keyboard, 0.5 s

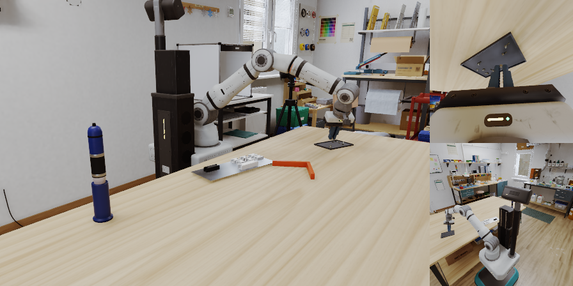R 515 340 1415, -4 89 46, -100 -3 -3, 6. Base. Camera 1147, 0 25 97, 100 0 0

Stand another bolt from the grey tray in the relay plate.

> a95 r4 s48 k8 e13 j5 x6
